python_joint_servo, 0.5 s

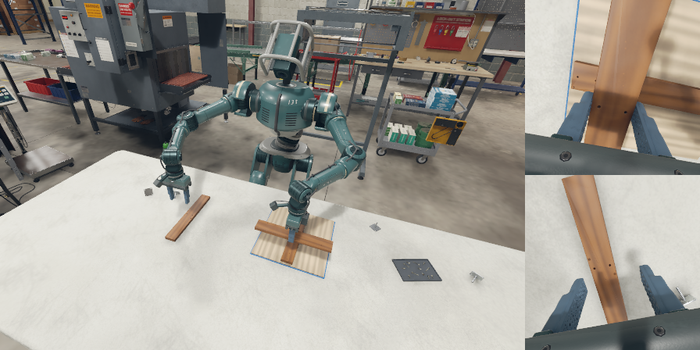R joints 75 36 -77 63 77 -87 24, 582 -284 876, 0 0 -100, 3 -100 0, 64. L joints 74 30 -80 64 77 -86 -57, 577 221 861, -1 0 -100, -100 1 1, 46. Torso joints 391. Base. Camera 1265 316 1595, -78 -26 -56, -34 94 4
right.servo_j([1.304, 0.635, -1.349, 1.105, 1.352, -1.526, 0.422])
right.gripper.move(0.064)
left.servo_j([1.297, 0.529, -1.392, 1.120, 1.349, -1.509, -0.996])
left.gripper.move(0.046)
torso.move(0.391)
base.move(0.000, 0.000, 0.000)

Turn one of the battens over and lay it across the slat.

left.servo_j([1.263, 0.326, -1.391, 0.702, 1.323, -1.402, -1.203])
left.gripper.move(0.036)
